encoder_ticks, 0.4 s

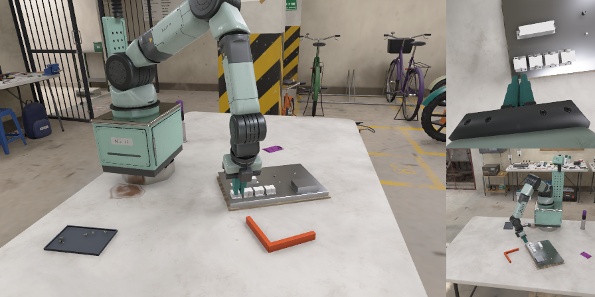R joints 13 55 -18 105 39 47 3, 379 -167 831, -18 32 -93, 88 47 0, 6. Camera 550 -932 1271, -25 89 -37, 97 26 -2
2191,2678,1838,3246,2496,2581,2078,6

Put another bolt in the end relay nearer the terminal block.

2202,2714,1861,3236,2524,2567,2080,4
